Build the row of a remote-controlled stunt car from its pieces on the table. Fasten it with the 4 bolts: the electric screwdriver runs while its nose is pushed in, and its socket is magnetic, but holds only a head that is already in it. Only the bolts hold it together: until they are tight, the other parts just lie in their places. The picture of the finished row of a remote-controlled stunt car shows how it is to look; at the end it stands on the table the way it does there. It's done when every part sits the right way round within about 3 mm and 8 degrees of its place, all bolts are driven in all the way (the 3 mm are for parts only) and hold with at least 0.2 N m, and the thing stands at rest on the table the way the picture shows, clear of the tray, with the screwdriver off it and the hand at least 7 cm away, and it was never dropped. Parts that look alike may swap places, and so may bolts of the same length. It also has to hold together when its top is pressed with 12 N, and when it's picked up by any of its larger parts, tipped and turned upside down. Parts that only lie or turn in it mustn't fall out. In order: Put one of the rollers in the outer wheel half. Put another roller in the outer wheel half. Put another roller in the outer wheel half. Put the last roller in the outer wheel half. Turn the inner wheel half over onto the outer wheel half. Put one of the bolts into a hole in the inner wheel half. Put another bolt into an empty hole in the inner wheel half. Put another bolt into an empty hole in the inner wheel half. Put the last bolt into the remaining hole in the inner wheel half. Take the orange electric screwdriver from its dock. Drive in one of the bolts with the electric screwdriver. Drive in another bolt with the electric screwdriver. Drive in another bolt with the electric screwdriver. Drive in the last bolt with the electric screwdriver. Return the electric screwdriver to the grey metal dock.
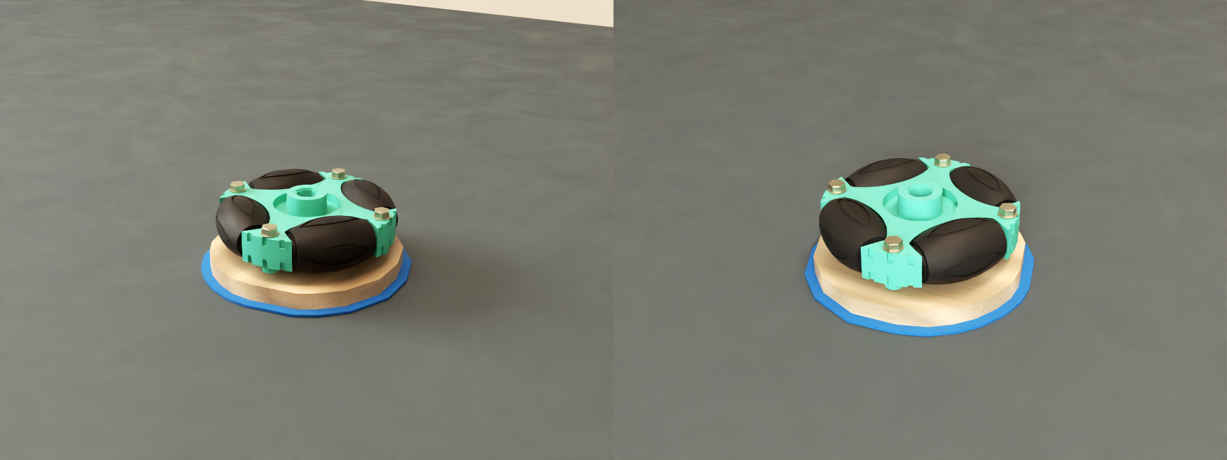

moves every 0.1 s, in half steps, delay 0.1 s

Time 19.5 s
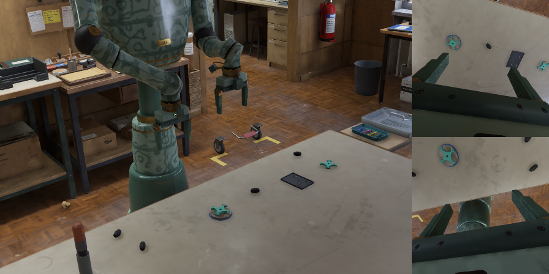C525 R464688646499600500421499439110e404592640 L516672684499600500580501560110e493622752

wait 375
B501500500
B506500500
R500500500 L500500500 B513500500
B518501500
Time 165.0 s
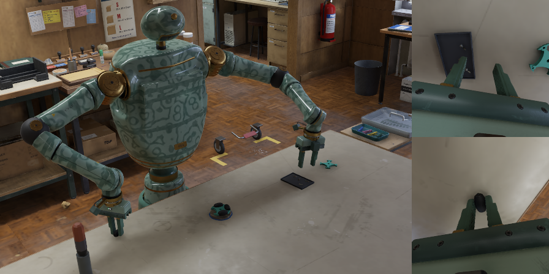C525 R411759616500600501406499535020e352663628 L594749713489599500591510540050e572673774

L585498564499496490500
L582500561501496488500
L572506555501496491500
L558514543500496493500
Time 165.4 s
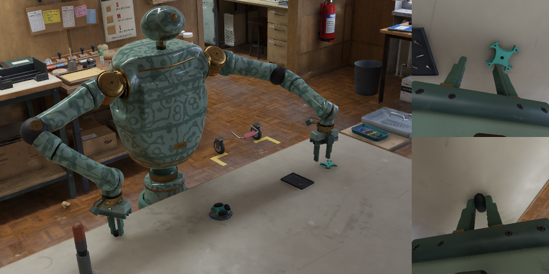C525 R411759616500600501406499535020e352663628 L613749726496600500590504543050e571671778

L538522525
L522524514501498496500
L508520506
L502514501
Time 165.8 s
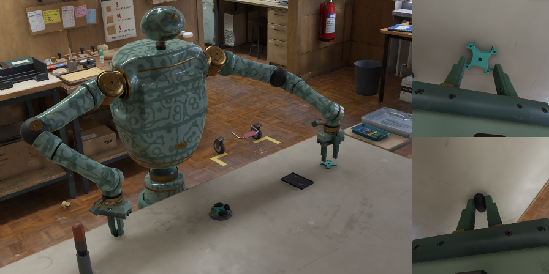C525 R411759616500600501406499535020e352663628 L621754732499600500590501545050e571673777

L499508502
hold
hold
hold
hold
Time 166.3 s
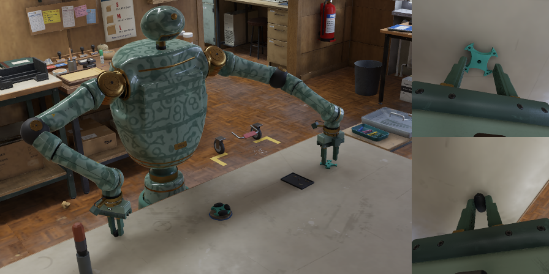C525 R411759616500600501406499535020e352663628 L621756732499600500589501545050e571674776

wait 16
R500496500
R500488500
R506478502
R514468504501496498500 L500498500
R533466512503492495500
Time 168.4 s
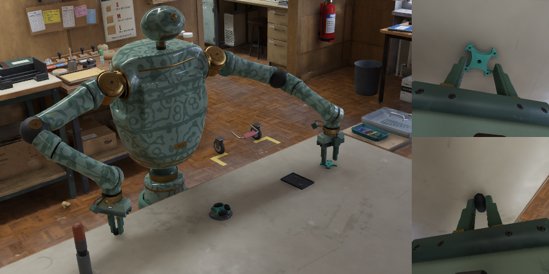C525 R411756616500600500406500535020e352662629 L620756732499600500589501545050e571674776

R559474520503488492500
R580484527502482489500
R596492532502478487500
R605494536501478484500
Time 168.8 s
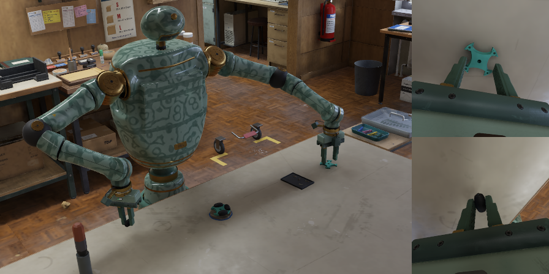C525 R423751620505600503404504526020e355665626 L621756732499600500589501545050e571674776

R608494536501478484500
R608492536501478484500
R604492535501478484500
R602490534499478483500
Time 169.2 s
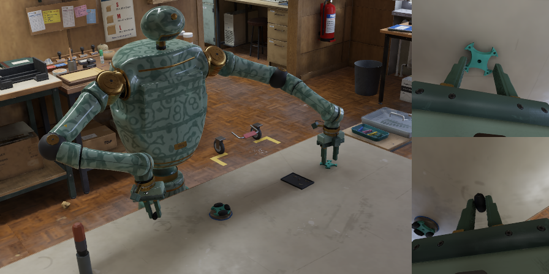C525 R450749629517598506402516507020e372678620 L621756732499600500589501545050e571674776

R602492531499478483500
R603494530498478482500
R602496531497478483500
R599496532497478483500
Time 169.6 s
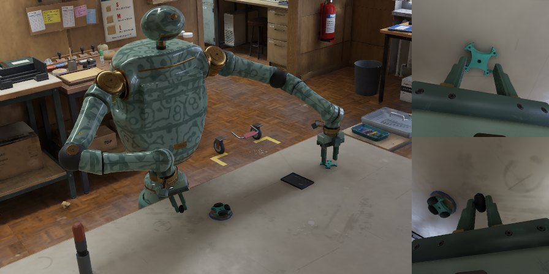C525 R470748635527596509404527492020e385684619 L621756732499600500589501545050e571674776

R596498532497480483500
R580504527497484486500
R562514519498488489500
R536522512498494492500
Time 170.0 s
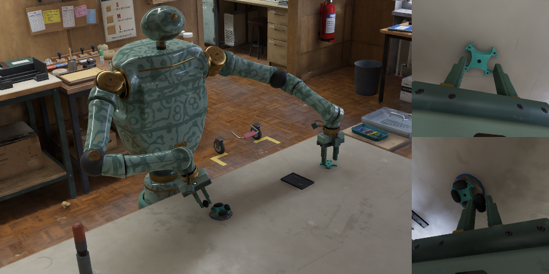C525 R491748642535593511410537477020e401689619 L621756732499600500589501545050e571674776

R514524504499498497500
R500518500
R497510501
R498506499
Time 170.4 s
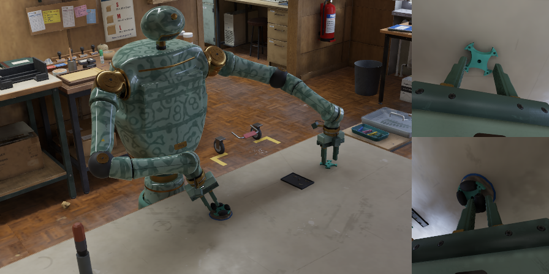C525 R496753643538592512412540474020e405692621 L621756732499600500589501545050e571674776

R500504500
R499504502
hold
R499500502
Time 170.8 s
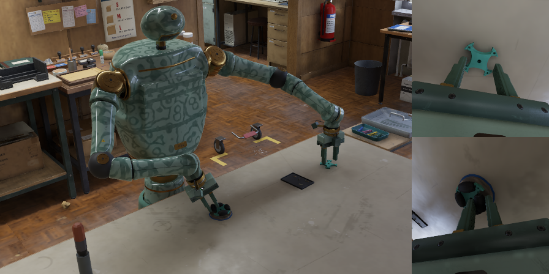C525 R496754643538592512412540474020e405693622 L621756732499600500589501545050e571674776

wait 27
R500500500500498500500
R500502500
R500506500501498498500
R500508500
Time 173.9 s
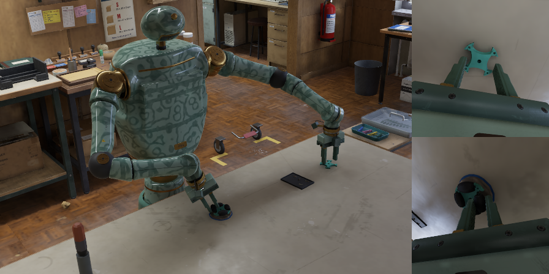C525 R496754643538592512412540474020e405693622 L621756732499600500589501545050e571674776

R501508498500498500500
R500508500
R498506499
hold
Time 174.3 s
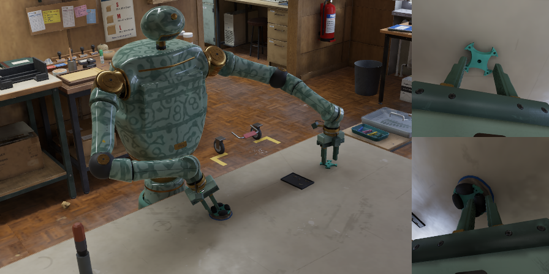C525 R496756643538592513413540473020e405694622 L621756732499600500589501545050e571674776

R500502500
hold
hold
R500500500
